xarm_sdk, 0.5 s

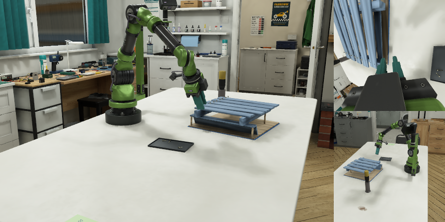R 410 -66 134, 11 50 -86, 4 -87 -50, 20. Camera 847 -1303 430, -42 88 -24, 90 43 0
arm.set_servo_cartesian([410.4, -66.5, 134.5, -149.9, -6.7, -1.5])
arm.set_gripper_position(182)

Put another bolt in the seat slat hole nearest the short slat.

arm.set_servo_cartesian([412.1, -119.2, 120.4, -144.7, 8.7, -31.7])
